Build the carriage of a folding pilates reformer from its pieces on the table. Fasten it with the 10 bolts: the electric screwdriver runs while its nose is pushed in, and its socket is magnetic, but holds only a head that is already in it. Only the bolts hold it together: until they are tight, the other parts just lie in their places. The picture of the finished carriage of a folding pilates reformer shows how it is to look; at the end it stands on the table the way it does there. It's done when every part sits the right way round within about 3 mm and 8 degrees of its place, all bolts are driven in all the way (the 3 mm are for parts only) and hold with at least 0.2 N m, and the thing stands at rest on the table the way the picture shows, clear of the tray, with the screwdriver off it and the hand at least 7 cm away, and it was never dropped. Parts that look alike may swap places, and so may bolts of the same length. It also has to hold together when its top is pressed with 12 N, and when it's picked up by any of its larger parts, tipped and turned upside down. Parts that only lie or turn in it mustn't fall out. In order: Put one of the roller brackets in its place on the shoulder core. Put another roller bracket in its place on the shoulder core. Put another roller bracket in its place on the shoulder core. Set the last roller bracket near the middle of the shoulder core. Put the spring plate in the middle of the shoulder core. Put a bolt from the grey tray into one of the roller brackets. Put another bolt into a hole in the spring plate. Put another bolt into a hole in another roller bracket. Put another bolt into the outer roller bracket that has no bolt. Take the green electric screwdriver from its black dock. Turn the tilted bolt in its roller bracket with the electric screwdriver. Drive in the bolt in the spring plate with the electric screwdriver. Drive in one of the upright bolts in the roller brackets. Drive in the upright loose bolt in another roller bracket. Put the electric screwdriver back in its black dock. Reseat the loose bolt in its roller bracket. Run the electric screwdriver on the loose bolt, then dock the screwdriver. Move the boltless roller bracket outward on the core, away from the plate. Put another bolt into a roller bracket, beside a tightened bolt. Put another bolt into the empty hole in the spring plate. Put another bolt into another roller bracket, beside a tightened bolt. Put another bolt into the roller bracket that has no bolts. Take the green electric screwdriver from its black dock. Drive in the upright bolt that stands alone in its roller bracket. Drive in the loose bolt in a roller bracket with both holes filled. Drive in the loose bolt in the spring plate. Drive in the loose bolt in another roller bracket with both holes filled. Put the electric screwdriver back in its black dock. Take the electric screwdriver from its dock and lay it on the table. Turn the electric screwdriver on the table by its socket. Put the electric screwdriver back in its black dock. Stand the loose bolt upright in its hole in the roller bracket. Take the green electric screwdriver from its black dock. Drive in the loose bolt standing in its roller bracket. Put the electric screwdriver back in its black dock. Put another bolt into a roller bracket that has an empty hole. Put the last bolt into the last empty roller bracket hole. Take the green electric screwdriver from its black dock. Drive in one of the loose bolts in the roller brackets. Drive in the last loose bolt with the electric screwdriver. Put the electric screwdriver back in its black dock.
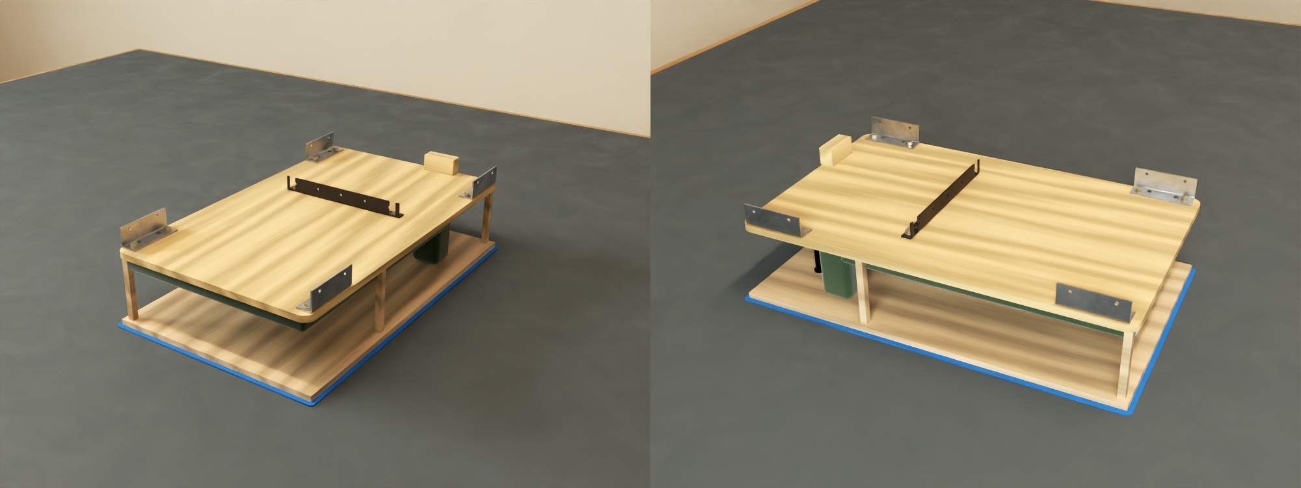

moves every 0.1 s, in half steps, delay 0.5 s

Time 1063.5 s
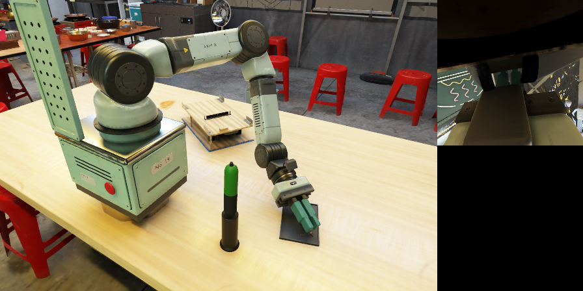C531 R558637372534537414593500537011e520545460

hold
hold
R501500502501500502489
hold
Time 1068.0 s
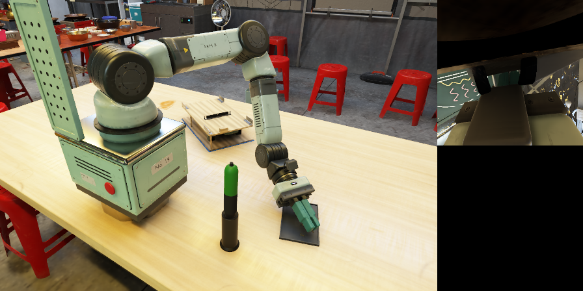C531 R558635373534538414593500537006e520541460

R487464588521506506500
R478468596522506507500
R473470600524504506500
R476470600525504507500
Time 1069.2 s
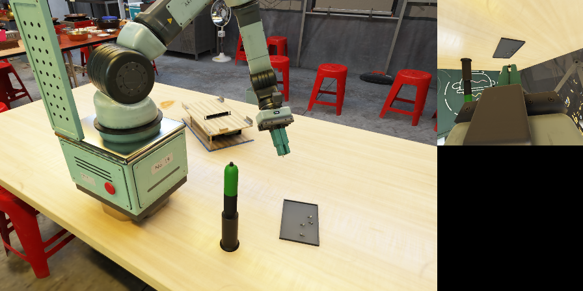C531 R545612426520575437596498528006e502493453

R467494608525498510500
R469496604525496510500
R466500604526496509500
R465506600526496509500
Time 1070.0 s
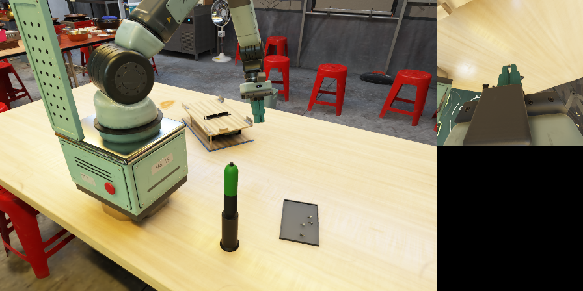C531 R532609470510594468595500531006e498488451

R458516598525492510500
R460524591524494509500
R465532576521494508500
R469536559517494507500
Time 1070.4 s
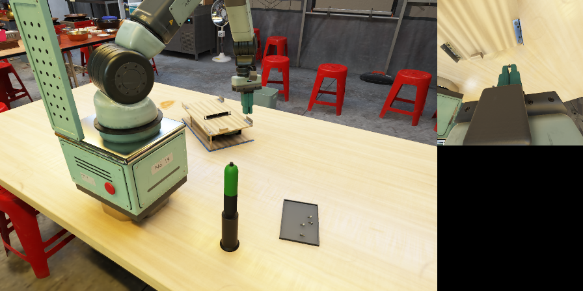C531 R524611491504599486594501535006e499490453

R479534540511496504500
R486530523507498502500
R494524508
R498516501
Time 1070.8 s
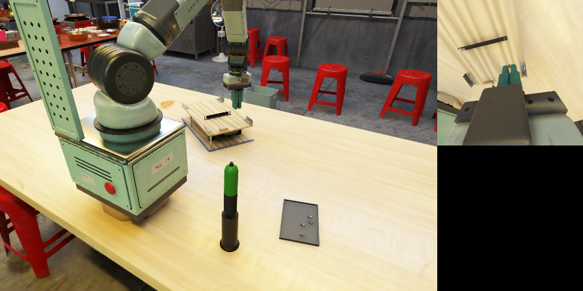C531 R515616510498600502592501540006e501495457

R500508500
hold
hold
hold
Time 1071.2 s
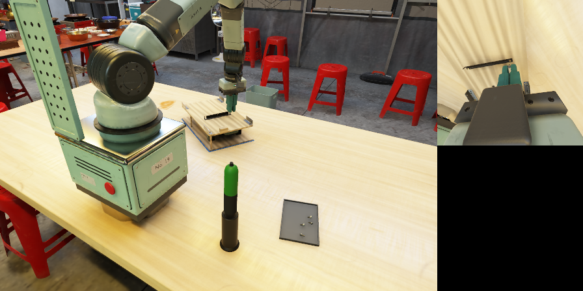C531 R512622516496600508591501542006e502500460

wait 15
R500504500
R500510500
R501514502502500499500
R501512502
R500510500
R500508497
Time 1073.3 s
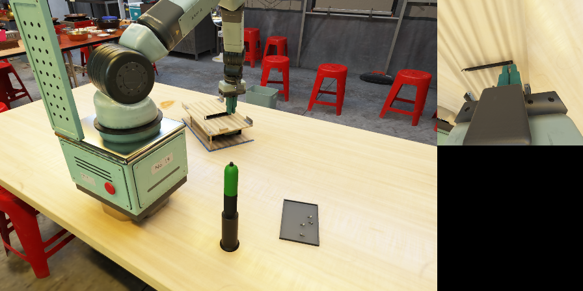C531 R512623516496600508591500542006e503501461

R500508497
R500508497
R500508497
hold
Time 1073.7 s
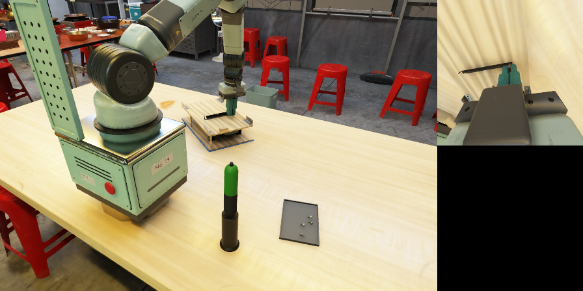C531 R512625516496600508591500542006e503503462

hold
R502506496
hold
hold
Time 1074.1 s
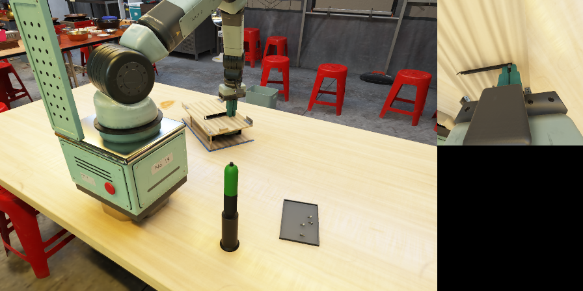C531 R512626516496600509591499542006e503503462

hold
R500504497
hold
hold
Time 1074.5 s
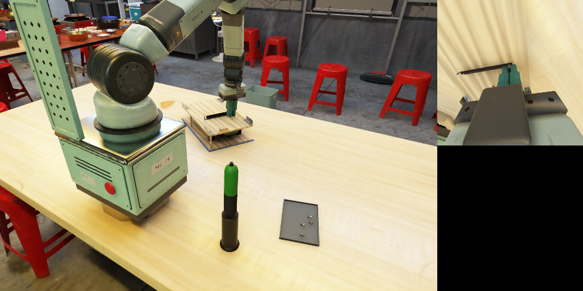C531 R512626516496600509591499542006e503503462

hold
hold
hold
hold
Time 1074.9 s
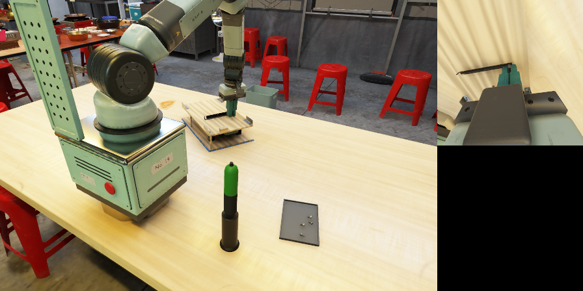C531 R512626516496600509591499542006e503503462

hold
hold
hold
hold
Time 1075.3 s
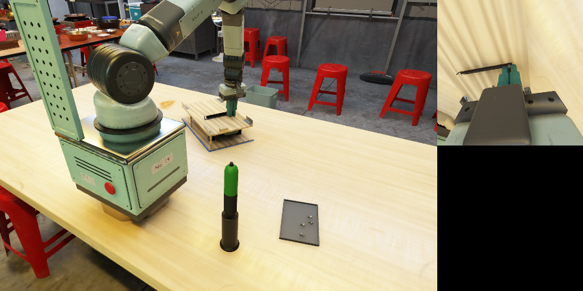C531 R512626516496600509591499542006e503503462

hold
hold
hold
hold
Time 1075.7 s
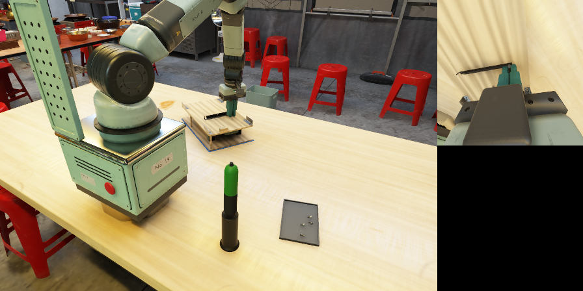C531 R512626516496600509591499542006e503503462

hold
hold
R497506500
hold
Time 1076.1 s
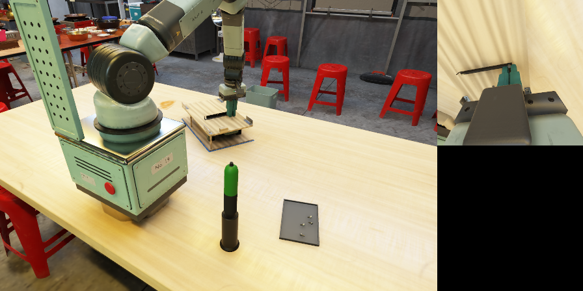C531 R512626516496600509591499542006e503503462

R499504498
hold
R499504498
R500506500
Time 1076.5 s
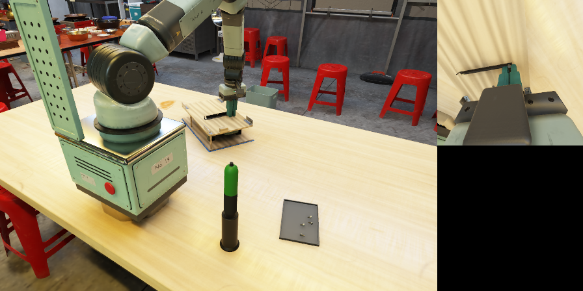C531 R512626516497600509591499542006e503503462

R498506501
hold
R499504498
hold
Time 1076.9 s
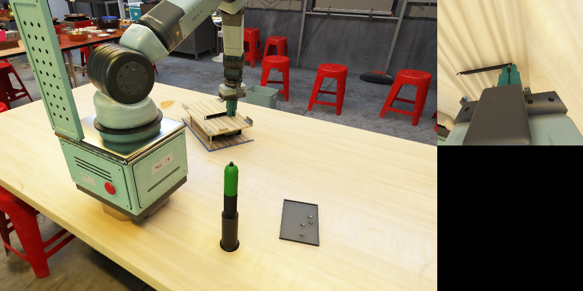C531 R512626516497600509591499542006e503503462

hold
hold
hold
hold
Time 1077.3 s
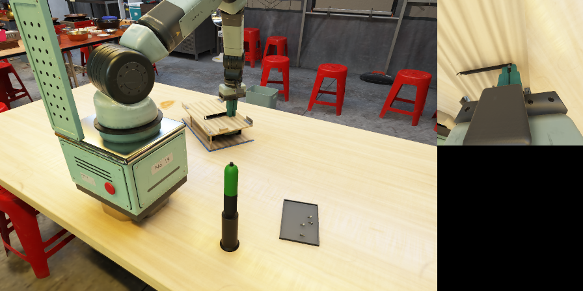C531 R512626516497600508591500542006e503503462

R499506498
hold
hold
hold
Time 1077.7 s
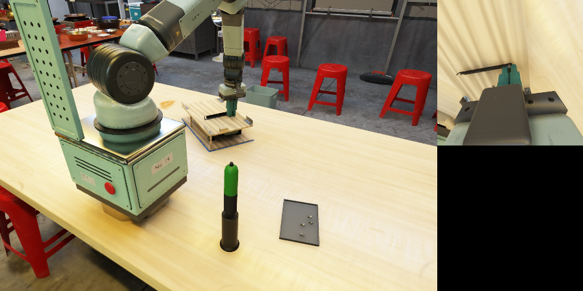C531 R512626516497600509591499542006e503503462

hold
hold
Re491500511
hold
hold
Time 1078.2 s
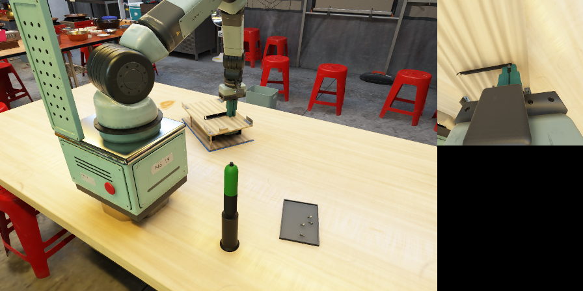C531 R512626516497600509591499542006e503503462

hold
hold
hold
hold
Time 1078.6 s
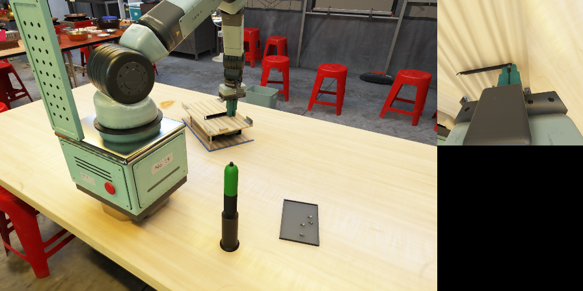C531 R512626516497600509591499542006e502503463

hold
hold
hold
hold
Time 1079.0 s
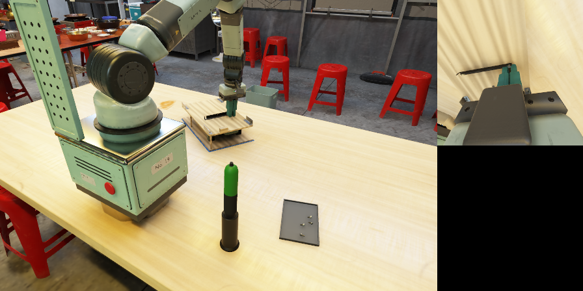C531 R512626516497600508591499542006e501503463

hold
R500504500
R500504500498500501514
R500504500500500500506
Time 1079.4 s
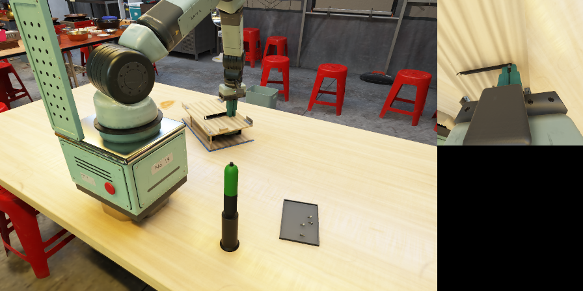C531 R512626516497600509591499542006e501503463

hold
hold
hold
R501504502
